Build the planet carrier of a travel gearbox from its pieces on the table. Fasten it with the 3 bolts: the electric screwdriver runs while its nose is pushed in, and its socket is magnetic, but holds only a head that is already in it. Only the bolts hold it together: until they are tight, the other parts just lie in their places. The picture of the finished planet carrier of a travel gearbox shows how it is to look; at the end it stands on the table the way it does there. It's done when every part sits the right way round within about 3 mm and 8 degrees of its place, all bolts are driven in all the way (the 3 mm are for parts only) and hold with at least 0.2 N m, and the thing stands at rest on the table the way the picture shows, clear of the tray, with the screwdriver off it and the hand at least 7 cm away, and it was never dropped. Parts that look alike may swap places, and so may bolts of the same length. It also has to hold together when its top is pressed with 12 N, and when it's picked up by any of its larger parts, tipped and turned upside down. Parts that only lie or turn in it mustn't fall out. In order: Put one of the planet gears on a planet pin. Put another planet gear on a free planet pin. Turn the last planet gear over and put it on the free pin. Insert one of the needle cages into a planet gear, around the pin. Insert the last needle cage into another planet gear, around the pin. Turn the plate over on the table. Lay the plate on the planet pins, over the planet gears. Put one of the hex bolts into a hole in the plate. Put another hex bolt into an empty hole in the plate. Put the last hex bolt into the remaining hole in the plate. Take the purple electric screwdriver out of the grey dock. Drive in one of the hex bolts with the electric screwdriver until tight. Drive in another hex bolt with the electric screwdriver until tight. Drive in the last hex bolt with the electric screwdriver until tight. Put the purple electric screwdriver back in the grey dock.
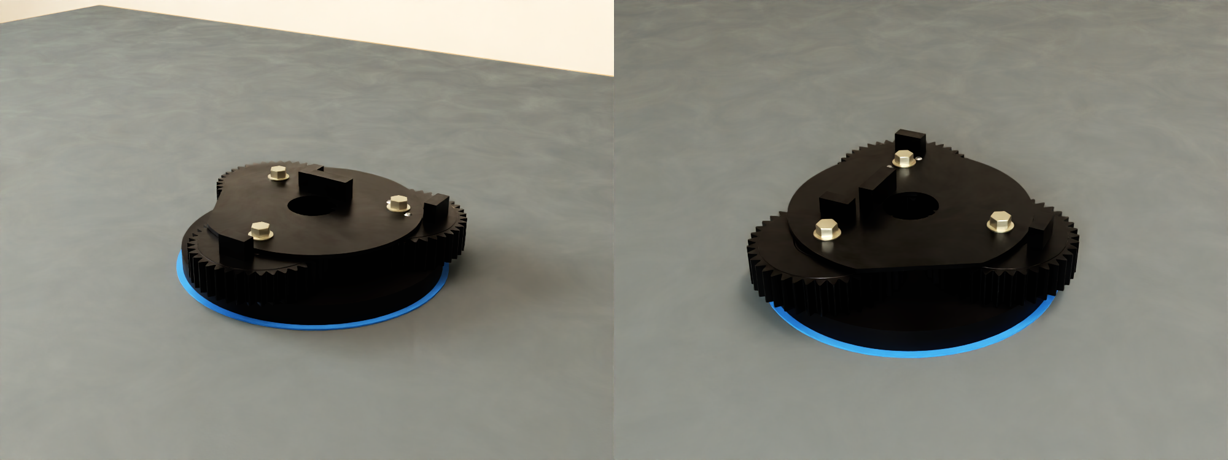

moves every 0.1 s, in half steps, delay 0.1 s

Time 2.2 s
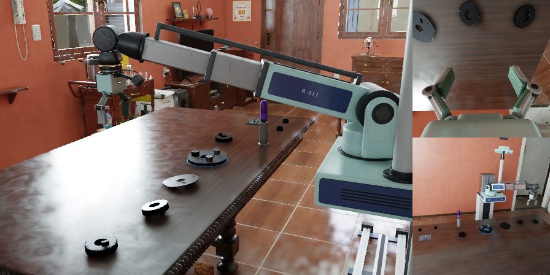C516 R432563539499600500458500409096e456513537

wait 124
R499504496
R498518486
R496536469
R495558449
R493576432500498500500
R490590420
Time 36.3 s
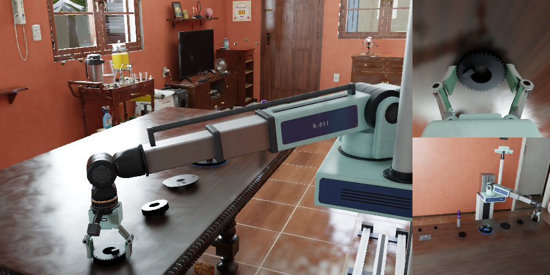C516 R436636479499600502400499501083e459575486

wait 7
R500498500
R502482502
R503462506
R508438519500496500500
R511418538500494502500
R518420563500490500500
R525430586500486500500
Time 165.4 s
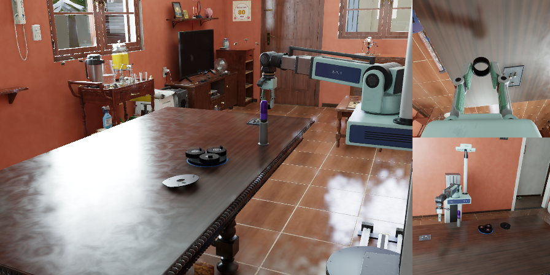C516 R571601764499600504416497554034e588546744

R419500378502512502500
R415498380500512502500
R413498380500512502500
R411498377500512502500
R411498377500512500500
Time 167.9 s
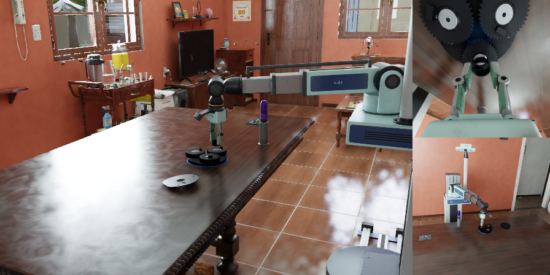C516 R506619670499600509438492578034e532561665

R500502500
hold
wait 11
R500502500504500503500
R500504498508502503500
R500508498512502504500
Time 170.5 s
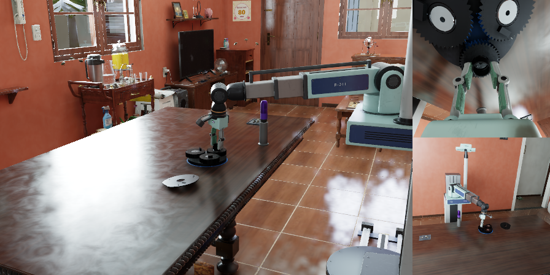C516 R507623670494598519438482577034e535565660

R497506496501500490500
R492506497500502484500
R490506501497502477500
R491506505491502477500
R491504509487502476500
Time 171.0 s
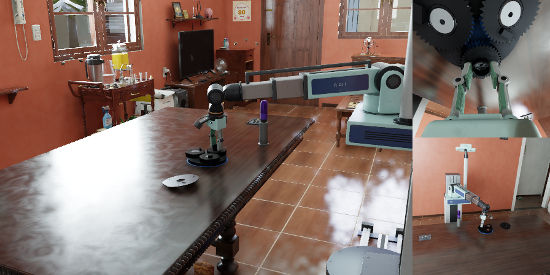C516 R506624669505598517438490578034e529566660

R492504511478502481500
R496502512472502486500
R500500512466502496500
R505502511465502507500
R509502509467502520500
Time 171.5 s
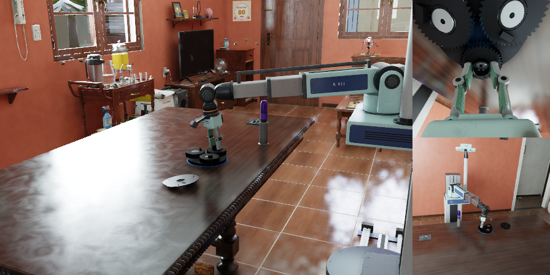C516 R505625671511599497438509578034e523566670

R511502506482502528500
R512502502502500531500
R508502497521500525500
R505502495532500516500
R499502496532500500500
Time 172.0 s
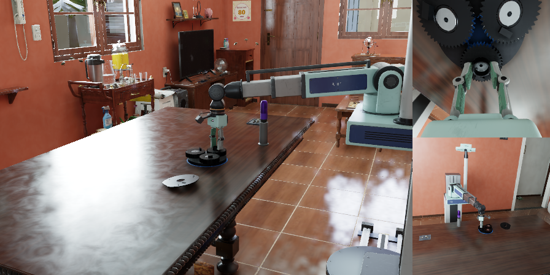C516 R506625670495600499438497578034e534566670

R494502497526500487500
R494502501508500485500
R495504505491500493500
R497504506486500500500
hold
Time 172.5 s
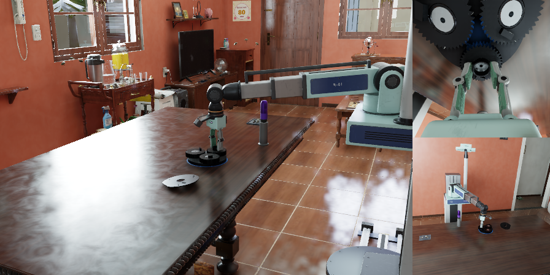C516 R506625670501600504438497578034e531566667

hold
hold
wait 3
R497500504500502502514
R497500504500502502508
hold
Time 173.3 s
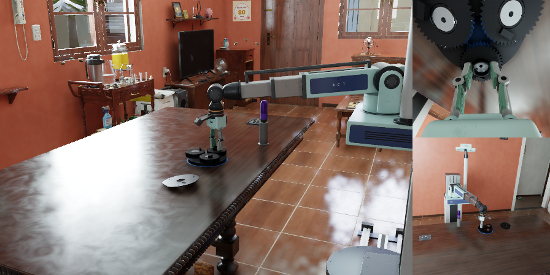C516 R506625671500600502438498578044e531566669

R500500500500500500500
R500498498
R500494498
R500488498
R500486498
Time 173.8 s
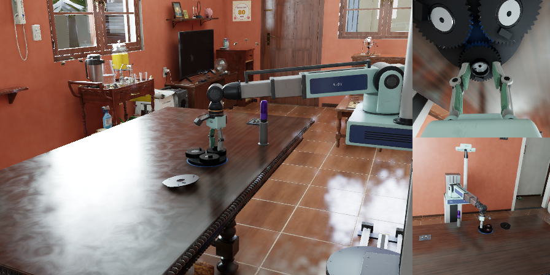C516 R506625671500600502438498578042e531566669

R500486498
R500488498
R502490500
hold
hold
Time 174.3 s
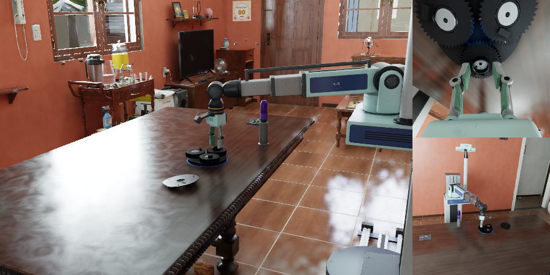C516 R506623670500600502438498578042e531564668

R500498500500500500482
hold
hold
hold
hold
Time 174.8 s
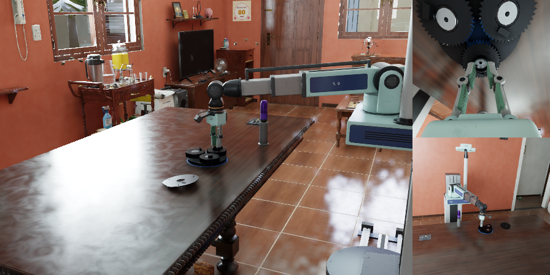C516 R506622670500600502438498578024e531563668

R500504500
R502510498
R502514498
R502514498
R500514500
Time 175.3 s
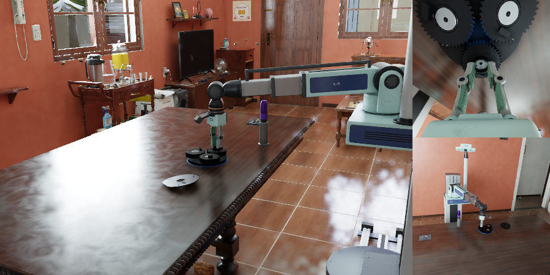C516 R506624670500600502438498578024e531565668

R498514500
R498514500
R498514500
R500512500
hold
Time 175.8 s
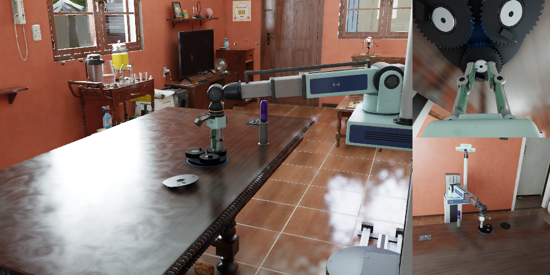C516 R506626670500600502438498578024e531567668

hold
hold
hold
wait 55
R500504502
R498488500
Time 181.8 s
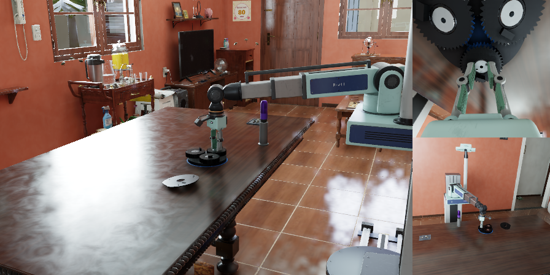C516 R506626670500600502438498578024e531567668

R497468496502500500504
R492454469507496505500
R486448440513492510503
R480460407520490517500
R475472386523486521500
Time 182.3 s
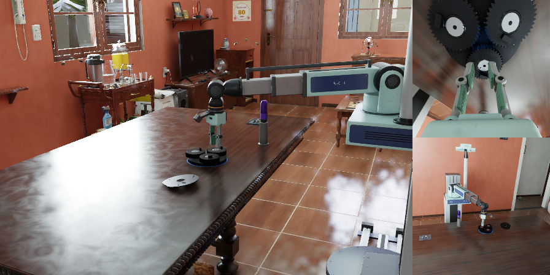C516 R504619663496600507436492576027e532561660

R472484371527486524500
R471492363529484526503
R468496359529484528500
R467496354528482530505
R465494350526482530500
